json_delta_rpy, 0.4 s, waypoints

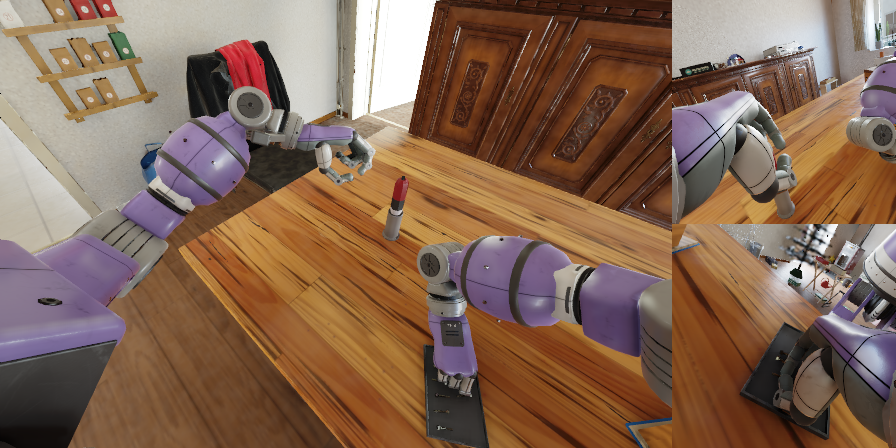R 393 -96 -2, -4 -23 -97, -93 -34 12, 0, tips 18 39 105, 19 52 107, 7 44 67, -10 42 60. L 552 195 247, 1 -56 -83, -67 61 -42, 2, tips 18 -34 106, 18 -59 108, 6 -43 74, -10 -40 66. Base. Head 28 46. Camera 158 37 554, 62 32 -72, 46 -89 0

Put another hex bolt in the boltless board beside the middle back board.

{"right": {"position": {"x": -0.8, "y": -0.5, "z": 14.3}, "rotation": {"roll": 0.0, "pitch": 0.2, "yaw": 0.0}, "thumb": {"thumb_x": 0.0, "thumb_y": -0.4, "thumb_z": 0.9}, "index": {"index_x": -0.2, "index_y": -1.6, "index_z": -0.7}, "middle": {"middle_x": 0.0, "middle_y": 0.0, "middle_z": 1.0}, "ring": {"ring_x": 0.0, "ring_y": 0.0, "ring_z": 1.0}}, "left": {"position": {"x": 0.2, "y": -0.1, "z": -0.1}, "middle": {"middle_x": -0.1, "middle_y": 0.0, "middle_z": -0.6}, "ring": {"ring_x": 0.0, "ring_y": 0.0, "ring_z": 0.1}}, "base": {"forward": 0.0, "left": -0.2, "turn_left": 0.0}}
